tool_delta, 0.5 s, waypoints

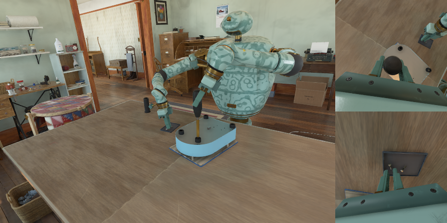R -32 505 1043, 18 98 -5, 27 0 96, 12. L 99 262 751, -46 87 15, 31 0 95, 37. Base. Camera 535, -3 37 93, 100 8 0

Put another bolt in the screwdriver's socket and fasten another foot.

R500500500500500501510 L497500504500500500490 B500501500
